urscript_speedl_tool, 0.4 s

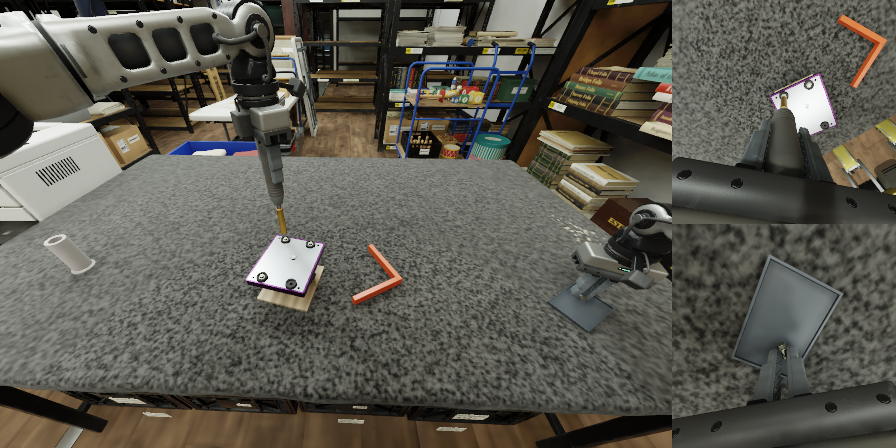R 565 454 305, 0 100 0, -90 0 43, 9. L -123 204 405, 0 100 0, 61 0 -79, 32. Base. Camera 469, 0 64 77, 100 0 0

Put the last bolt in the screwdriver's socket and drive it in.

speedl(in_tool([0.000, 0.000, 0.000, 0.00, 0.00, 0.00]), a=5) # right
rq_move(255) # right
speedl(in_tool([0.000, 0.000, 0.000, 0.00, 0.00, 0.00]), a=5) # left
rq_move(255) # left
set_base([0.000, 0.000, 0.000])
